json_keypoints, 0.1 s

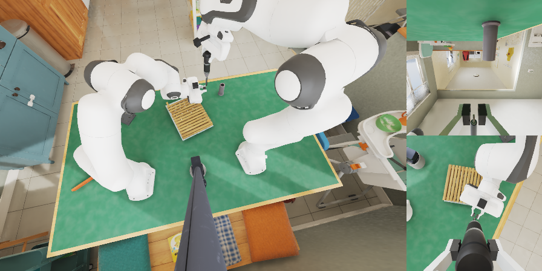R 511 -161 381, -17 37 -91, 91 42 0, 36. L 512 -148 140, 0 -100 -8, 100 0 0, 10. Camera -105 -12 887, 35 -7 -93, -21 -98 0
{"right": {"points": [531.7, -205.2, 490.3, 485.7, -172.9, 380.7, 536.3, -149.3, 380.6]}, "left": {"points": [512.0, -28.6, 149.4, 526.8, -148.2, 139.5, 496.8, -148.2, 139.6]}}

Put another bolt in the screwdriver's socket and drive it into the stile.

{"right": {"points": [531.8, -205.3, 491.1, 502.0, -165.4, 381.5, 520.2, -156.9, 381.5]}, "left": {"points": [511.8, -28.5, 149.2, 526.7, -148.1, 139.3, 496.7, -148.1, 139.4]}}
